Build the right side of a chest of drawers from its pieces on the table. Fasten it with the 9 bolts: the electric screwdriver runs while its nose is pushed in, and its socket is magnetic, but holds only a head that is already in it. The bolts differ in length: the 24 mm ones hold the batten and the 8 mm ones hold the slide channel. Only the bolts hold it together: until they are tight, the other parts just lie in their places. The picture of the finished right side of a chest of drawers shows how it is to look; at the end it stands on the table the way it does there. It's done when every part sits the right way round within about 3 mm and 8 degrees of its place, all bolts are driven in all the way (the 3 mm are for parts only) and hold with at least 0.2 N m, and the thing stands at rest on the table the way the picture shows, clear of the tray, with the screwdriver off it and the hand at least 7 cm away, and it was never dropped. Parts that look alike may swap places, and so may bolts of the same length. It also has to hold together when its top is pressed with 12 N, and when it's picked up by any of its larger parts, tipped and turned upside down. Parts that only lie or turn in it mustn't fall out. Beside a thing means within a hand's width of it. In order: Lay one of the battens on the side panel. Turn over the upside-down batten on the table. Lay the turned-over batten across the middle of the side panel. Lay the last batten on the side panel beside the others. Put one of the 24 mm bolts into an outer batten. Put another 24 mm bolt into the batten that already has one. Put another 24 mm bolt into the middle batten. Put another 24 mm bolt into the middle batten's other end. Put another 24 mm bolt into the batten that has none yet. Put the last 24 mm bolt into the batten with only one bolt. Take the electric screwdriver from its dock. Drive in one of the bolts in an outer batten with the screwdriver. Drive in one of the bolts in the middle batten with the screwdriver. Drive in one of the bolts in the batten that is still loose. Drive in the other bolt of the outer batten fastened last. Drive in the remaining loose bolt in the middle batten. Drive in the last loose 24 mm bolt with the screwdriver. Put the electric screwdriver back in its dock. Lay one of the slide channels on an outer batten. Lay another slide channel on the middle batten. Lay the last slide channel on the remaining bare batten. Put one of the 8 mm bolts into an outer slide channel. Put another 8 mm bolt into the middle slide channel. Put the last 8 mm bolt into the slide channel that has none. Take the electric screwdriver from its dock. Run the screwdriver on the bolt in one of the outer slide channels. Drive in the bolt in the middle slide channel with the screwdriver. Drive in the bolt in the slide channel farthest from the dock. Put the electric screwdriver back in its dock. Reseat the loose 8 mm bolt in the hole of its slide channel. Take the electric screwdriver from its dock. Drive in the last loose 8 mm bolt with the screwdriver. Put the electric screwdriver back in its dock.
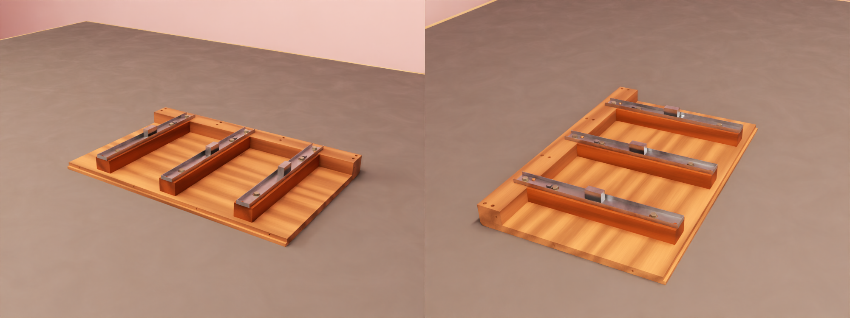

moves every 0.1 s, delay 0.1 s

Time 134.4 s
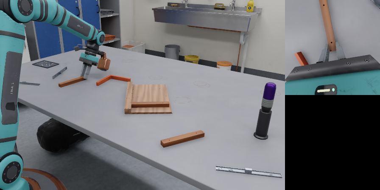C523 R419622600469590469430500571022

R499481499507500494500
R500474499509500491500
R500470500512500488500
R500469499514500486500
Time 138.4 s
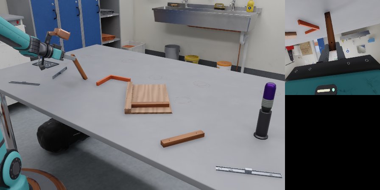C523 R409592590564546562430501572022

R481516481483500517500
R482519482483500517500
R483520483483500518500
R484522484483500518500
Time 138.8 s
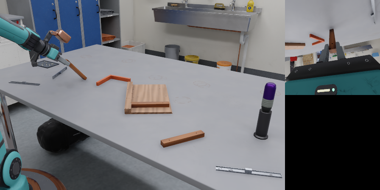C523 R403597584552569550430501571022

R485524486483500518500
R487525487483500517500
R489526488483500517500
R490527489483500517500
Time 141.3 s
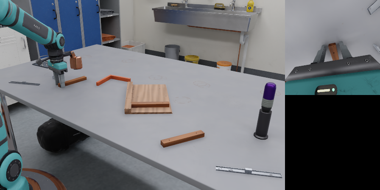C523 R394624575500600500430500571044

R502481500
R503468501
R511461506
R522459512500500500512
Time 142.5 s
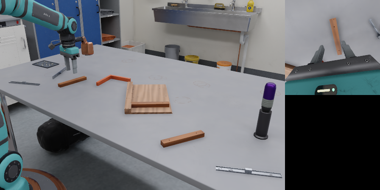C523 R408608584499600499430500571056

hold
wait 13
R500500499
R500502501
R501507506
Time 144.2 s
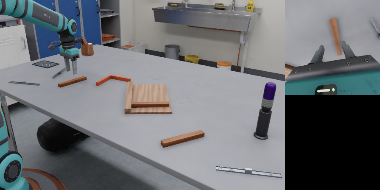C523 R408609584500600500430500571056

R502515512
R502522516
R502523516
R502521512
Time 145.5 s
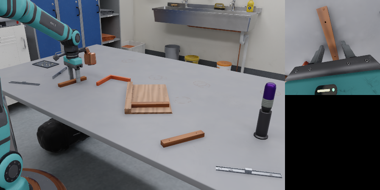C523 R409623591500600500430500571056

R500499499500500500460
R499499499500500500467
R499499499
hold
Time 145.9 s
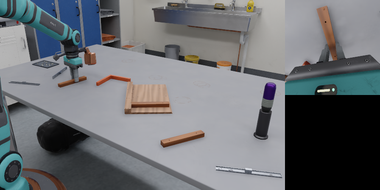C523 R409623591500600499430500571021

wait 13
R500497499
R500493498
R501484498
R504473497500498500500
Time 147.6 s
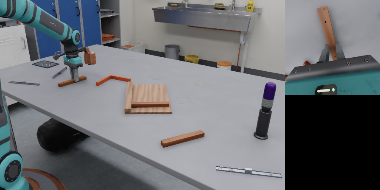C523 R409622591500600499430500571021

R512468493500492500500
R525472486500482500500
R539481478500473500500
R550489471501466500500
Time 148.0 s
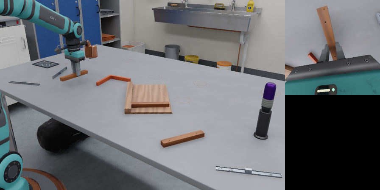C523 R415613588499600499421500561021

R556494468501462500500
R558495466500460500500
R558495466500460499500
R557495466500460499500
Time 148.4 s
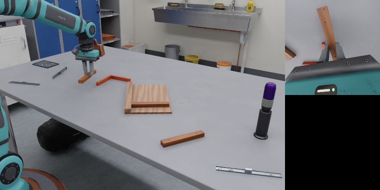C523 R434611577499600500402499520021

R556495466500460499500
R556496467500460499500
R556496467500460499500
R556496467500460499500
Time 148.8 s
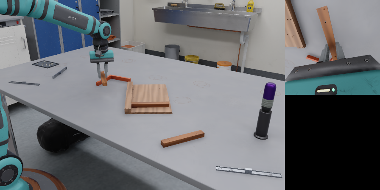C523 R453609566499600500404499472021

R556496468500460500500
R556497469500459500500
R557497470500459499500
R556497470500460499500
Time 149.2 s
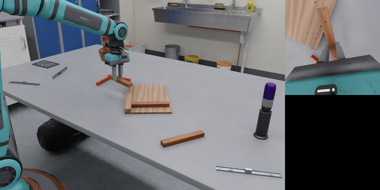C523 R470609556499600500424499435021

R556497469500460499500
R555496468500460499500
R553498468500462499500
R548500471500467499500
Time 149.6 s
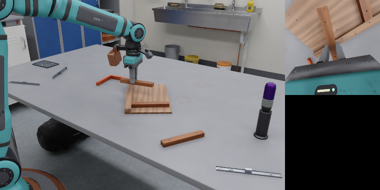C523 R491608544499600501470501405021

R538506477499474499500
R524513486499484499500
R511517494499492499500
R503515499
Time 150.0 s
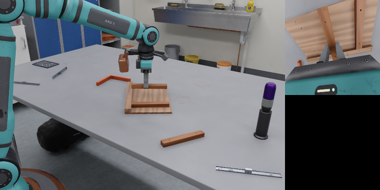C523 R504610536499600500499500400021

R501510500
hold
hold
R499499500
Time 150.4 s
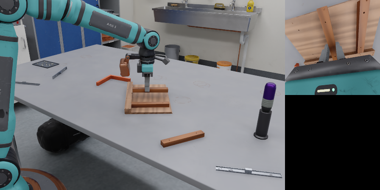C523 R504614536500600500500500400021

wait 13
R499500499
R498504500501500501500
R498509500501499501500
R498513500
R498514500
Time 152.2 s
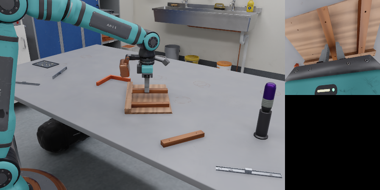C523 R504616537499600501500501400021

R498511500
R498507500
R499503499
R499501499
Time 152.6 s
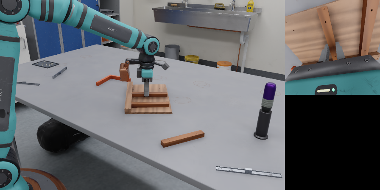C523 R504620537499600501501501400021

hold
hold
hold
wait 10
R499500500500500500519
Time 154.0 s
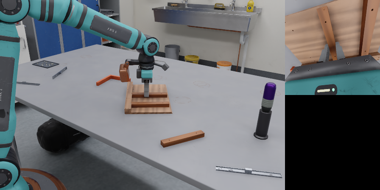C523 R504621537499600501501501400021

hold
hold
hold
hold
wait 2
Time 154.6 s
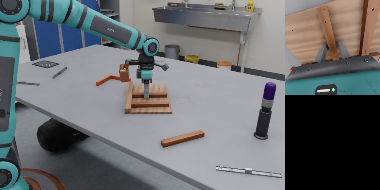C523 R504621537499600501501501400040

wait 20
R500498499
R500495499
R499490500
R499481499500501500500
R499472497500503500500
R503470488500510500500
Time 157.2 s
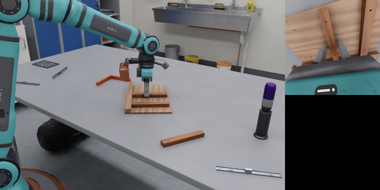C523 R504618537499600501501501400040

R507475479500518500500
R510484468500527500500
R512491461499534501516
R513494456499538500500
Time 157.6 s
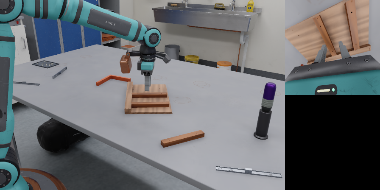C523 R505610532499600501487501401040

R514494454499539500500
R514494453499539500500
R514493453499539500500
R515494454499539500500
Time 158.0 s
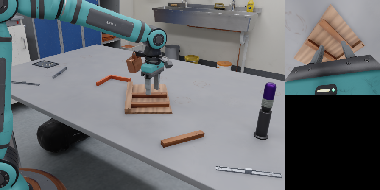C523 R511608515499600501440500420056

R515495454499538499500
R515496453499538499500
R514496453499538500500
R513496453499539500500
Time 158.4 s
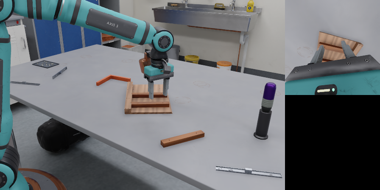C523 R516607499499600500410500456056

R513496453499539500500
R512495454499539499500
R513495455499538499500
R513494455499538499500
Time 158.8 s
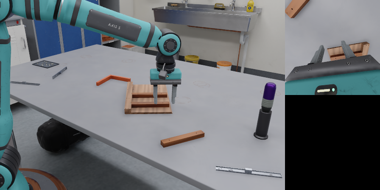C523 R521606485499600500400499497056

R514495454499538500500
R514495453499539500500
R514495454499539500500
R514495455499538500500
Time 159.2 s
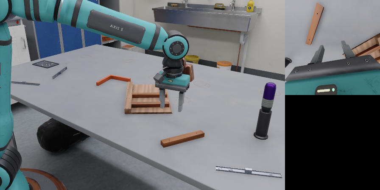C523 R527604466499600500412499548056

R515494456499538499500
R513496459499535499500
R511500464499530499500
R506506475499520500500
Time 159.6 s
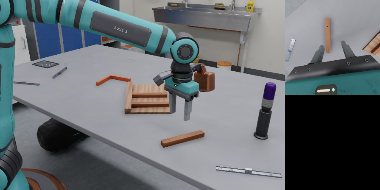C523 R532603451500600500443500582056

R503512485499511500500
R500514495499505500500
R499512499
hold
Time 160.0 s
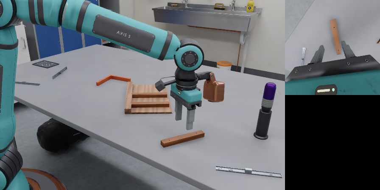C523 R534607444499600500460500592056

R499502500
R499500500
hold
hold
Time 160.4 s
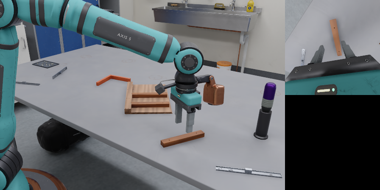C523 R534608443499600499460500592056

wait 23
R499499501
R501501503
R503506506
R507514511
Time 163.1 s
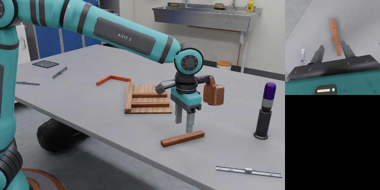C523 R534609444499600499460500592056

R509521514
R509523515
R507522512
R504520507
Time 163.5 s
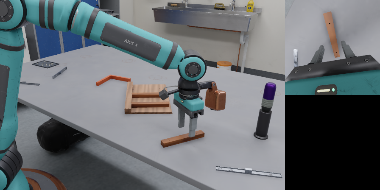C523 R537616448499600499460501592056

R502517503
R500512501
R499507501
R499503501
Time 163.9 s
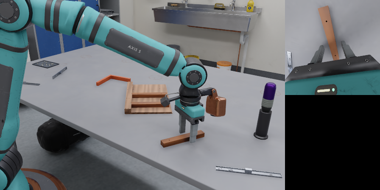C523 R539622450499600499460500592056

hold
hold
R499499500500501500460
R499499500500501500460
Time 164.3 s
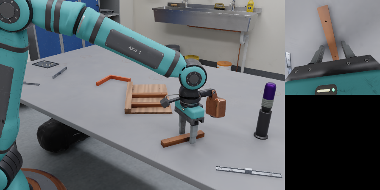C523 R539623450499600499460500592053

R499499500500500500460
R499498500500500500490
R499498500500500500490
R499498500500500499490
hold
